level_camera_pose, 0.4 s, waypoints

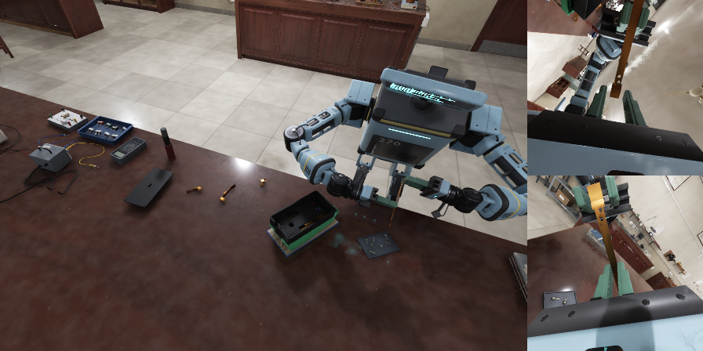R 484 774 608, 92 8 -38, -13 -86 -49, 10. L 544 722 683, -92 -8 39, -13 -86 -49, 30. Base. Camera 1009, 1 72 70, 100 -1 0
R621694402592508462487414451010 L636680421408492539487414451030 B500500500

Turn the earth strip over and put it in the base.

R596695406582547466517424437008 L648682416408491539487414451030
